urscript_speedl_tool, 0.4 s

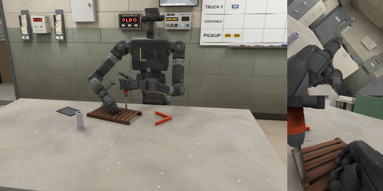R -159 592 1472, 57 82 -5, 22 -21 -95, 6, tips 18 32 106, 18 62 108, 6 43 74, -10 40 66, -21 39 60. L -167 399 1563, -82 -8 56, 55 11 82, 0, tips 68 -94 80, 22 -38 70, 5 -32 59, -11 -31 59, -28 -41 71. Base. Camera 618, 0 31 95, 100 1 0

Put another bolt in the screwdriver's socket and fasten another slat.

speedl(in_tool([0.000, 0.000, 0.000, 0.00, 0.00, 0.00]), a=5) # right
rq_move(236) # right
set_thumb([-0.002, -0.004, 0.002]) # right
set_index([0.000, 0.000, 0.000]) # right
set_middle([0.000, 0.000, 0.000]) # right
set_ring([0.000, 0.000, 0.000]) # right
set_little([0.000, 0.000, 0.000]) # right
speedl(in_tool([0.018, -0.005, 0.004, 0.00, 0.00, 0.00]), a=5) # left
rq_move(255) # left
set_thumb([0.000, 0.000, 0.000]) # left
set_index([0.000, 0.000, 0.000]) # left
set_middle([0.000, 0.000, 0.000]) # left
set_ring([0.000, 0.000, 0.000]) # left
set_little([0.000, 0.000, 0.000]) # left
set_base([0.000, 0.000, 0.000])
